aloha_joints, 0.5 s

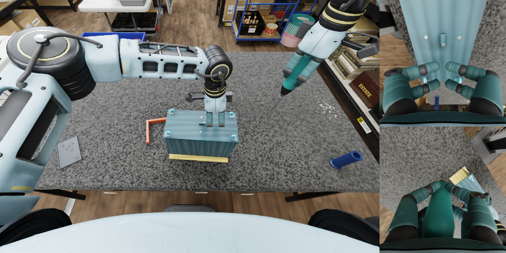R joints 103 61 -81 103 -80 107 88, 455 -285 1158, 2 0 -100, -71 70 -2, 6, tips 22 -11 128, 19 12 129, -19 4 126, -19 -8 127. L joints 98 3 -105 83 -77 69 72, 436 -93 990, -2 -14 -99, 100 -7 -1, 8, tips 19 12 109, 19 -12 109, -19 -12 109, -19 12 109. Torso joints 754. Base. Head 0 58. Camera 124 -2 1439, 53 0 -85, 0 -100 0
[1.710, 0.055, -1.828, 1.440, -1.347, 1.206, 1.264, 0.07, 0.019, 0.012, 0.109, 0.019, -0.012, 0.109, -0.019, -0.012, 0.109, -0.019, 0.012, 0.109, 1.789, 1.071, -1.406, 1.806, -1.400, 1.874, 1.543, 0.06, 0.022, -0.011, 0.128, 0.019, 0.012, 0.129, -0.019, 0.004, 0.126, -0.019, -0.008, 0.127, 0.754, 0.000, 0.000, 0.000, 0.001, 1.013]

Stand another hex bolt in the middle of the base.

[1.775, 0.204, -1.815, 1.571, -1.314, 1.234, 1.239, 0.07, 0.019, 0.011, 0.109, 0.019, -0.012, 0.109, -0.019, -0.012, 0.109, -0.019, 0.012, 0.109, 1.794, 0.956, -1.400, 1.822, -1.375, 1.865, 1.680, 0.00, 0.018, 0.008, 0.118, 0.019, -0.020, 0.107, -0.019, -0.020, 0.109, -0.019, 0.018, 0.109, 0.751, 0.000, 0.000, 0.000, 0.000, 1.013]
